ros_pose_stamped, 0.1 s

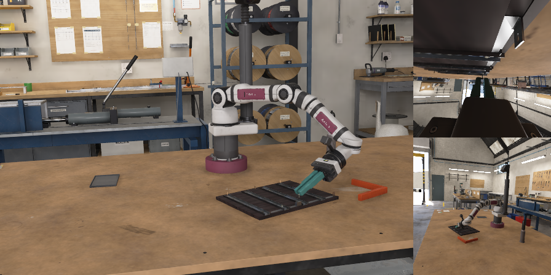R 507 113 48, 31 -83 -46, 94 34 3, 6. Camera 1698 -378 447, -97 17 -18, 18 98 -3
pose: {position: {x: 0.5072, y: 0.1126, z: 0.0475}, orientation: {x: 0.498, y: 0.694, z: -0.288, w: 0.433}}
gripper: {position: 0.0061}

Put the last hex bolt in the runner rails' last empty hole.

pose: {position: {x: 0.5088, y: 0.1178, z: 0.0378}, orientation: {x: 0.487, y: 0.699, z: -0.292, w: 0.435}}
gripper: {position: 0.0001}
